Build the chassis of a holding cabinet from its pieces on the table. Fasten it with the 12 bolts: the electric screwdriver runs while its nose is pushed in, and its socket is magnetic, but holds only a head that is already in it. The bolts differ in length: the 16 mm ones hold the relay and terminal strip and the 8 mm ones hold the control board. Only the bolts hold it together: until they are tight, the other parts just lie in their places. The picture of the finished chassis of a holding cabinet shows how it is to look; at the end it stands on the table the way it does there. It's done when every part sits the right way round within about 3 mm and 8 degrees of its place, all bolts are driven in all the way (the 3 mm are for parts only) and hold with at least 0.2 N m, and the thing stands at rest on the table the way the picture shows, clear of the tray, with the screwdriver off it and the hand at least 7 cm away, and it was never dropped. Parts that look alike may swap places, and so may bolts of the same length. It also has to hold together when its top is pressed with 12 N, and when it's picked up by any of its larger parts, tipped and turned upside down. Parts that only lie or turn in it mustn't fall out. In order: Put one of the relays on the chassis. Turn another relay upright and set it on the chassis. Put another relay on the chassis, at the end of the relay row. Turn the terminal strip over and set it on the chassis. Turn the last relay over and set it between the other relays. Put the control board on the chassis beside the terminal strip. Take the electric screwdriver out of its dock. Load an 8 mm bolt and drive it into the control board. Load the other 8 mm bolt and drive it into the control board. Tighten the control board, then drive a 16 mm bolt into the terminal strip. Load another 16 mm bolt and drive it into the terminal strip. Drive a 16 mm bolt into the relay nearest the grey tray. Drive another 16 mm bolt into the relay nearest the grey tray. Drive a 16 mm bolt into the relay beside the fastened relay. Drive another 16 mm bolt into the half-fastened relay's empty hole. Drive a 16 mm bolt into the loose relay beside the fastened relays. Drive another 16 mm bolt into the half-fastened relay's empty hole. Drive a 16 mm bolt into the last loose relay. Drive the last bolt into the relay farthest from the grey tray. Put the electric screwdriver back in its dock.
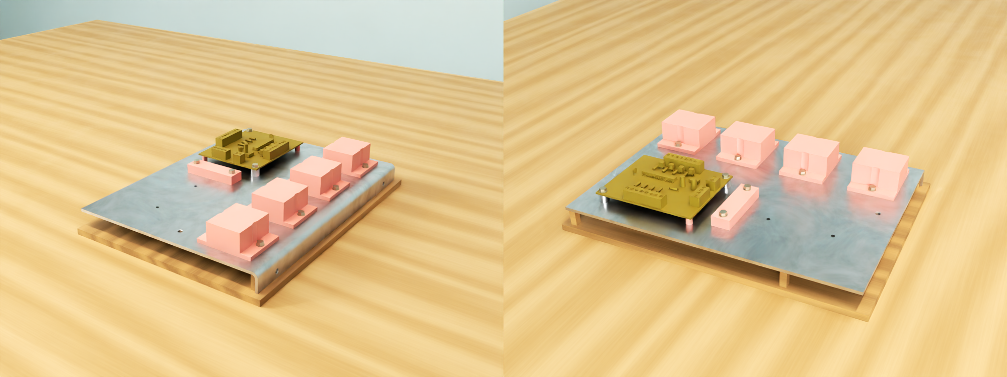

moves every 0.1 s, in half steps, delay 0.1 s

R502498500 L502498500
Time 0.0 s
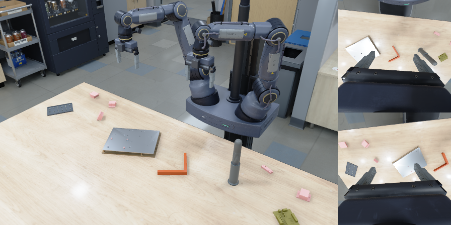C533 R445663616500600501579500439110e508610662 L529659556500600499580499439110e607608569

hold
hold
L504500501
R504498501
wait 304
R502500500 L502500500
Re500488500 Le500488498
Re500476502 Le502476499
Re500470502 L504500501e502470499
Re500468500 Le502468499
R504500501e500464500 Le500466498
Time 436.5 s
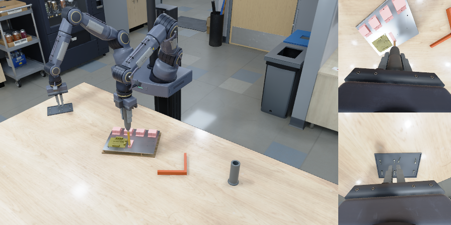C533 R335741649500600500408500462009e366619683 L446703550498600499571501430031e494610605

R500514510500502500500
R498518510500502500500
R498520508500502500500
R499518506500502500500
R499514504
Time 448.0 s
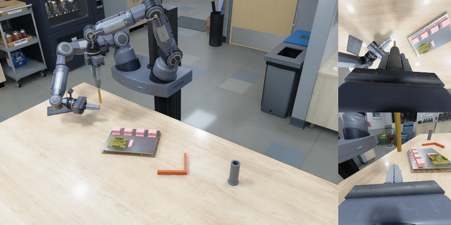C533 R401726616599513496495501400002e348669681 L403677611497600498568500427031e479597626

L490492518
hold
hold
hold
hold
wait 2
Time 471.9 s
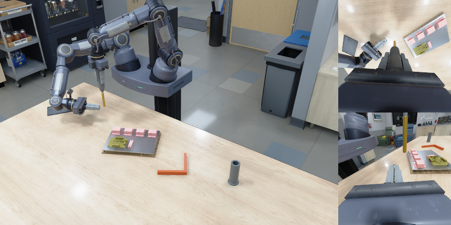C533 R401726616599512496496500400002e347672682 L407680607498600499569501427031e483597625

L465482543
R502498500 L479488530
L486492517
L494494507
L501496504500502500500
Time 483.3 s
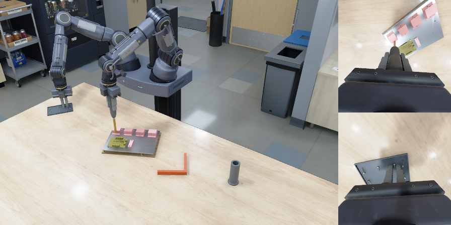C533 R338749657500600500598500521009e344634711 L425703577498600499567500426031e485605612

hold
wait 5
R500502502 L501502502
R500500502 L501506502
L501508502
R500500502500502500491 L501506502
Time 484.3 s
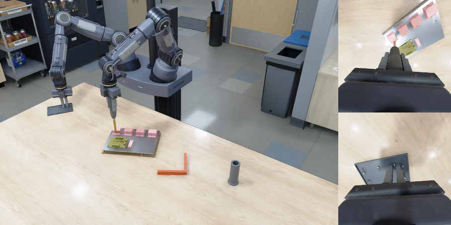C533 R338749657500600500598500521009e344634711 L425704577498600498567500426031e485605612

Re497508503 L503510503
L502510500
R502500500
hold
L503508503
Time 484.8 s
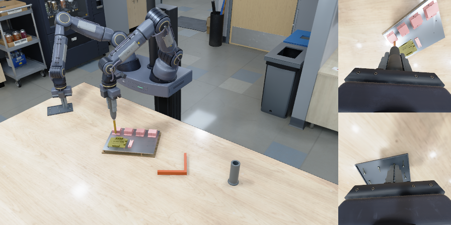C533 R337749657500600500598500520002e343634711 L425705577498600499567500426031e485606611

hold
hold
hold
hold
hold
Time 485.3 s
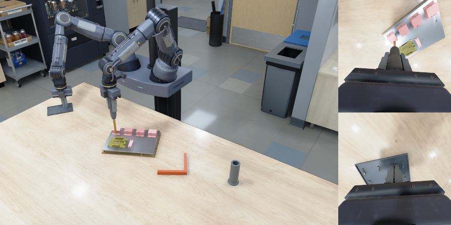C533 R338749657500600500598500520002e343634711 L425705577498600498567500426031e485606611

hold
hold
hold
hold
R502494500 L503508503
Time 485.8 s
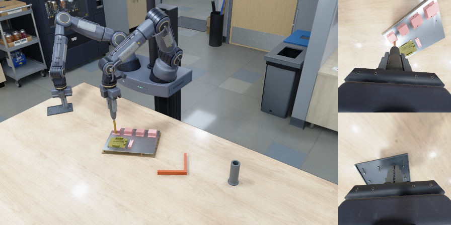C533 R338749657500600500598500520002e343634711 L425705577498600498567500426031e485606611

R504486501
R509476496501504496500 L504508501
R518468492502512490500
R529464482502522482500
R543464473504532474500
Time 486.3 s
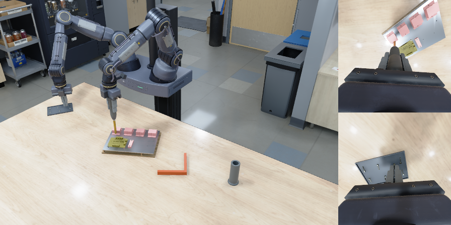C533 R339745656503600501599497516002e344632712 L425706577498600499567501426031e485606611

R557474466508544465500 L501506502
R570480457512552458500
R577480452517556453500e485546476
R582478449522558450500
R582478447529558447500 L504506501
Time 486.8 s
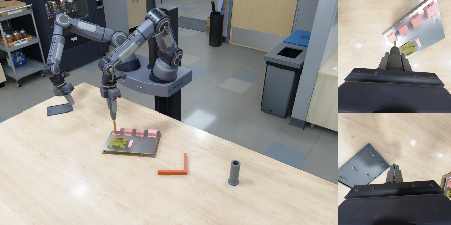C533 R356738646537593502589465472002e342638708 L425706577498600499567500426031e485606611

R585476444535556445500
R583478445539552446500
R577480450543544448500 L503506503
R576478454547540449500
R576478454549534450500e508564459 L503508503
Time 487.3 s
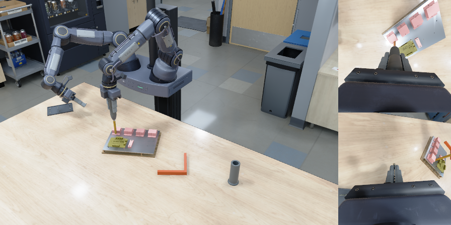C533 R378732631578562500538452421002e342652697 L425706577498600499567501426031e485606611

R574478454550528452500
R571478453552524453500
R558482462544518459500
R544486471534512467500
R529490482524508477500 L501508502
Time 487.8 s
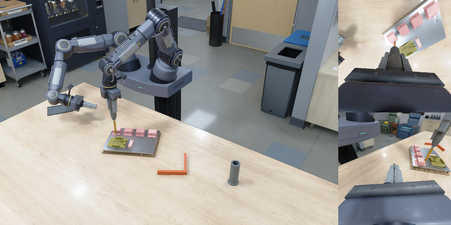C533 R397727619597524498501487401002e345668685 L426706577498600499567501426031e485606611

R517496490513506487500
R509498496
L503508503
R501498502502500500500
L503508505
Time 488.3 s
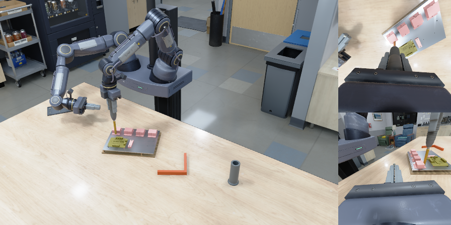C533 R401725616599512496496500400002e347673682 L425706577498600499567500426031e485606611

L503508503
hold
L503508503
hold
hold
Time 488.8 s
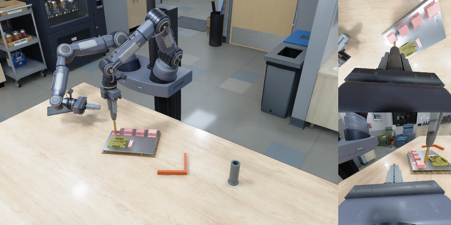C533 R401725616599512496496501400002e347672682 L426707577498600498568501426031e485606611

hold
hold
L503508503
L502508500
hold
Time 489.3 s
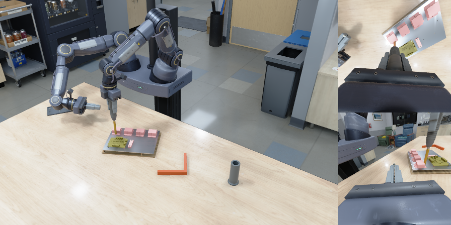C533 R401725616599512496496501400002e347672682 L425707577498600498568500426031e485606611

hold
L503508503
hold
hold
hold
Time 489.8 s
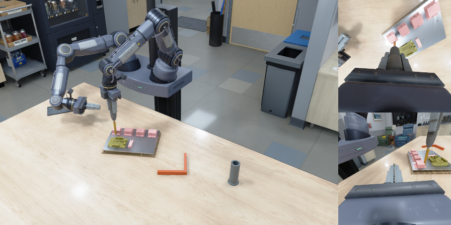C533 R401725616599512496496501400002e347672682 L425707577498600499567501426031e485607611

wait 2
L503502503500496500500
L503496503500492500500
L503494503500492500500
L503496505
L503494505500498500500
L503492505
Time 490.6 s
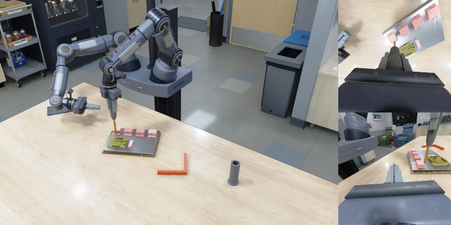C533 R401725616599512496496501400002e347672682 L426706577497600498571501430031e485606612

L501488502
L501488502
L501492502
hold
hold
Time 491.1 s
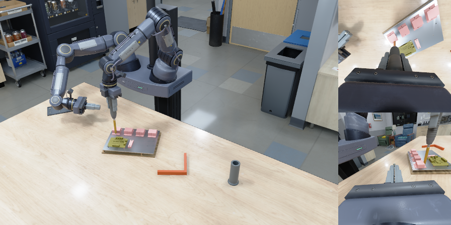C533 R401725616599513496496501400002e347672682 L426704577497600498571501430031e485605612

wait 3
L501494502
L501492502
L501486502
L501482504
L501474506
L496470509
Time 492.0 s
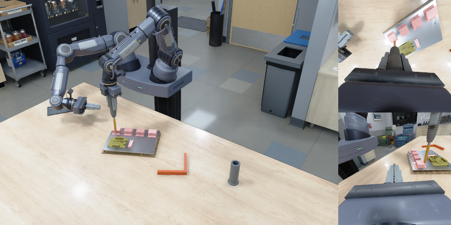C533 R401725616599512496496501400002e347672682 L426702577497600498571500430031e486604613

L487466520
L478462534500502500500
L467458552
L457454568500502500500
L453454577500504500500
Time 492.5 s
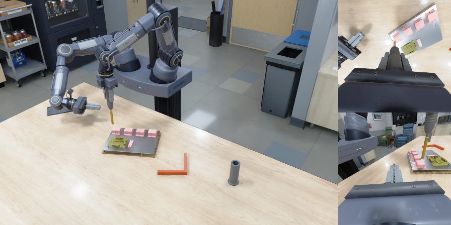C533 R401725616599512496496501400002e347672682 L421693585498600499571501429031e486601618

L450454581
L449454578500502500500
L450456573500502500500
L458462564500504500500
L465468553
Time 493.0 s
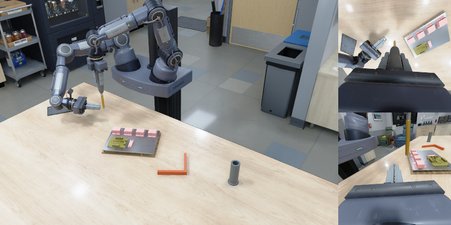C533 R401725616599512496496501400002e347672682 L407681605498600498569500428031e480598625

L476478540
L486486525
L494492515
hold
L501498502
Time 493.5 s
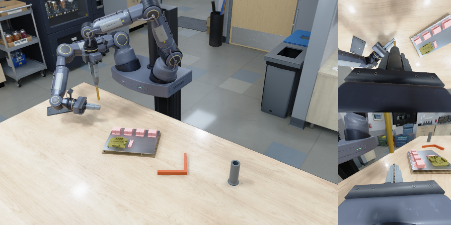C533 R401725616599512496496501400002e347672682 L400676615498600498568500427031e477597628

hold
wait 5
L502498500
L502508499
L503518497
L503524497
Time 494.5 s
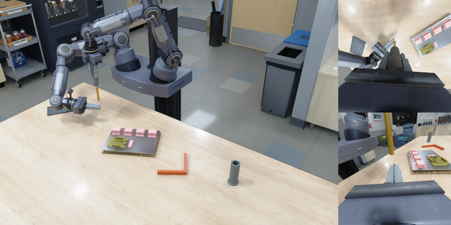C533 R401725616599512496496501400002e347672682 L400678615498600499568500427031e476597628

L503524497
L502518499500502502500
L502514499
L502510500500500500500
L502508500
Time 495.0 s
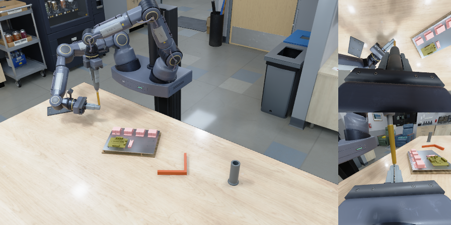C533 R401725616599512496496501400002e347672682 L401684614497600499567501426031e475598627

L501506502
R502496500498500500500 L501510502
L503512503
L504510501
L506508501
